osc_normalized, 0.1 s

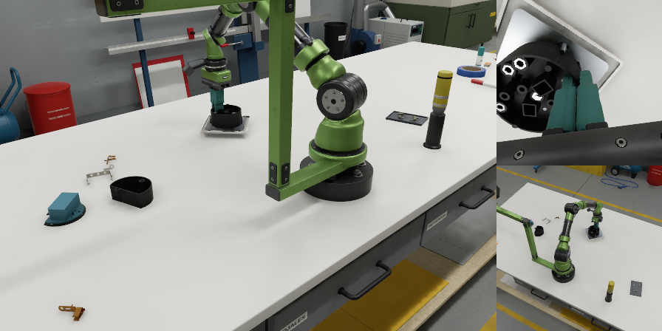R 497 -28 819, 0 0 -100, 100 -5 0, 5. Camera -573 751 1269, 69 -58 -44, -65 -76 -2

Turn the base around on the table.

[-0.002, 0.002, -0.003, -0.002, -0.006, 0.000, 0.57]
